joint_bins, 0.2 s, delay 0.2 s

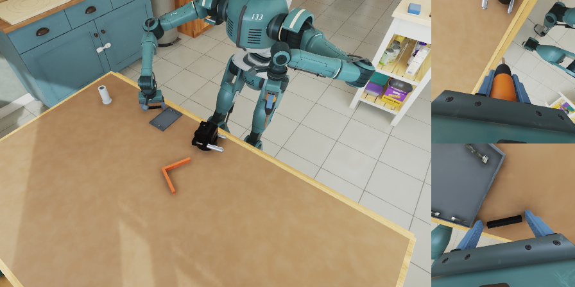R joints 68 41 -93 77 -105 85 -6, 471 -292 15, -18 -18 -97, 71 -70 0, 90. L joints 88 71 -71 125 -80 105 -15, 350 290 292, 0 0 -100, -94 -34 0, 35. Torso joints 404. Base. Camera 1122 616 1019, -50 -39 -77, -61 79 0

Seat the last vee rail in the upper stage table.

128 128 128 128 128 128 128 118 128 128 128 128 128 128 128 60 128 128 128 128
